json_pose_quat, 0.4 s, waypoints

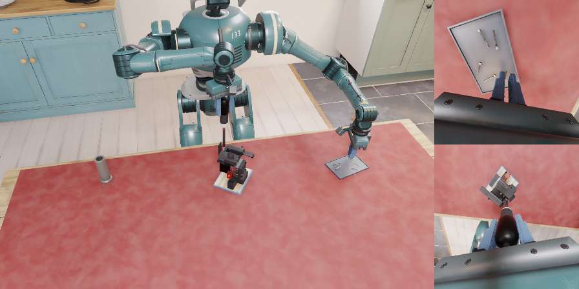R 401 -37 309, 0 0 -100, 34 -94 0, 34. L 428 485 33, -1 -2 -100, -97 23 0, 9. Base. Camera 1342 -214 1029, -73 12 -68, 17 99 -1
{"right": {"position": [0.401, -0.037, 0.309], "rotation": [0.000, 0.985, 0.174, 0.001], "gripper": 0.034}, "left": {"position": [0.428, 0.485, 0.033], "rotation": [0.008, 0.620, -0.785, 0.005], "gripper": 0.009}, "base": [0.000, 0.000, 0.000]}

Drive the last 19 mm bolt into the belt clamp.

{"right": {"position": [0.400, -0.036, 0.310], "gripper": 0.000}, "left": {"position": [0.429, 0.485, 0.023], "rotation": [0.008, 0.610, -0.792, 0.003]}}
